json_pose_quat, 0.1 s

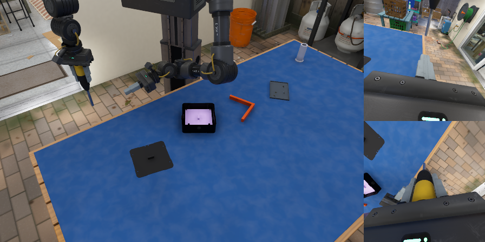R 536 -101 271, -1 0 -100, 31 -95 0, 36. L 402 -11 140, 80 -55 -23, -56 -83 0, 0. Base. Camera 1136 640 873, -64 -33 -70, -44 90 -2
{"right": {"position": [0.536, -0.101, 0.271], "rotation": [0.001, -0.987, -0.158, 0.003], "gripper": 0.036}, "left": {"position": [0.402, -0.011, 0.140], "rotation": [0.183, 0.750, -0.231, 0.592], "gripper": 0.000}, "base": [0.000, 0.000, 0.000]}

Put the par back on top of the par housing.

{"right": {"position": [0.538, -0.087, 0.273], "rotation": [0.002, -0.985, -0.171, 0.002], "gripper": 0.000}, "left": {"position": [0.402, 0.000, 0.140], "rotation": [0.178, 0.751, -0.218, 0.597]}, "base": [0.000, 0.000, -0.001]}
